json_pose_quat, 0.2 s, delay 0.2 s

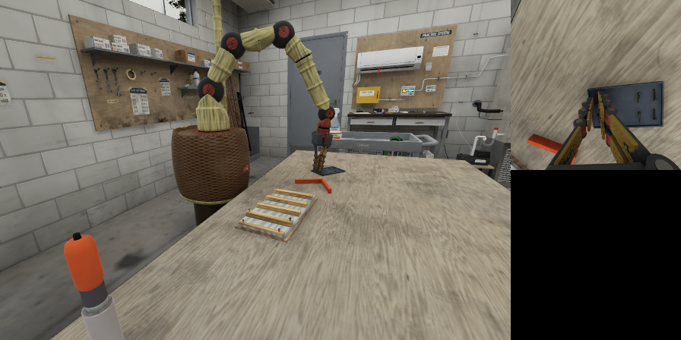R 514 219 787, -10 -9 -99, 73 67 -13, 10. Base. Camera 716 -967 1141, -41 86 -29, 91 42 -3
{"arm": {"position": [0.514, 0.219, 0.787], "rotation": [0.028, -0.402, -0.913, 0.061], "gripper": 0.010}, "base": [0.000, 0.000, 0.000]}

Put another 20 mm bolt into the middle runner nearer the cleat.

{"arm": {"position": [0.513, 0.219, 0.782], "rotation": [0.027, -0.400, -0.914, 0.060]}}
